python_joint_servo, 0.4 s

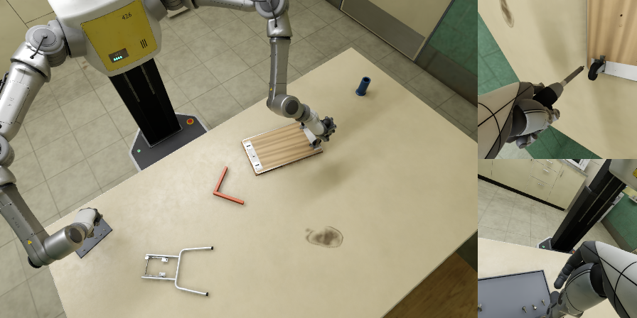R joints 64 63 -93 55 -60 93 29, 547 -454 843, -2 -9 -100, -87 50 -3, 0, tips 18 40 122, 19 62 124, 7 46 80, -11 43 71. L joints 84 56 -120 85 40 -67 24, 743 506 943, -1 95 -31, -83 16 53, 0, tips 25 -82 121, 25 -82 99, 6 -51 86, -12 -39 77. Torso joints 743. Base. Camera 1122 -135 1894, -41 23 -88, 57 82 -5
right.servo_j([1.114, 1.096, -1.618, 0.958, -1.042, 1.624, 0.506])
right.gripper.move(0.000)
right.move_thumb(0.018, 0.040, 0.122)
right.move_index(0.019, 0.062, 0.124)
right.move_middle(0.007, 0.046, 0.080)
right.move_ring(-0.011, 0.043, 0.071)
left.servo_j([1.465, 0.981, -2.088, 1.491, 0.697, -1.169, 0.414])
left.gripper.move(0.000)
left.move_thumb(0.025, -0.082, 0.121)
left.move_index(0.025, -0.082, 0.099)
left.move_middle(0.006, -0.051, 0.086)
left.move_ring(-0.012, -0.039, 0.077)
torso.move(0.743)
base.move(0.000, 0.000, 0.000)

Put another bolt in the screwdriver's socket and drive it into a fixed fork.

right.servo_j([1.070, 1.049, -1.625, 0.867, -1.049, 1.599, 0.450])
right.move_thumb(0.018, 0.039, 0.123)
right.move_middle(0.007, 0.047, 0.079)
left.servo_j([1.399, 0.949, -2.086, 1.446, 0.645, -1.143, 0.462])
left.move_thumb(0.029, -0.095, 0.110)
left.move_index(0.025, -0.077, 0.097)
left.move_middle(0.006, -0.051, 0.082)
left.move_ring(-0.013, -0.041, 0.071)
torso.move(0.747)
